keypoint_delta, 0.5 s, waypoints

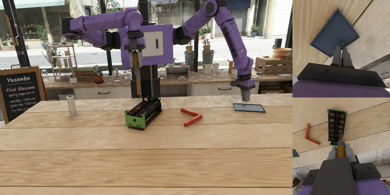R -58 188 969, 1 100 -1, -99 1 15, 30. L 530 431 1053, 21 97 7, -34 0 94, 8. Base. Camera 475, -2 35 94, 100 6 0

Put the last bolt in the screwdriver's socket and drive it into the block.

R500499500471500506530500496 L502509502499501504501501495 B500500500
